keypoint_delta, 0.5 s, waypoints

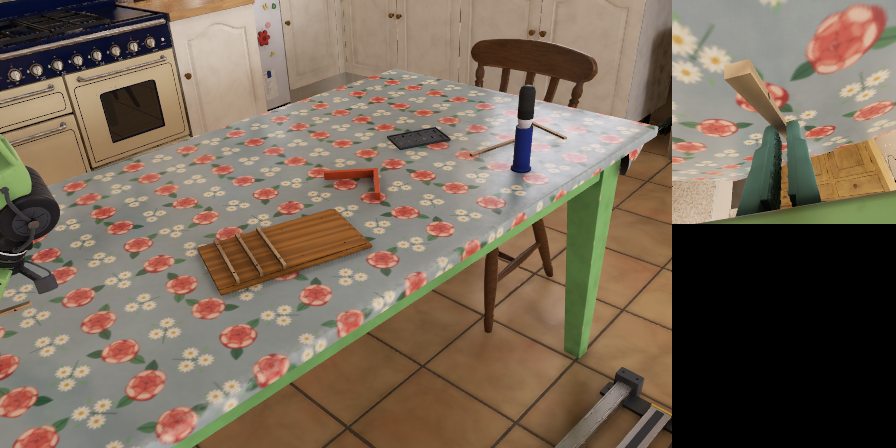R -637 582 767, -56 82 -9, 20 3 -98, 8. Base. Camera 633, -4 50 87, 100 7 0

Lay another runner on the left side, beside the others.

R548441537624540526625541544 B500500500
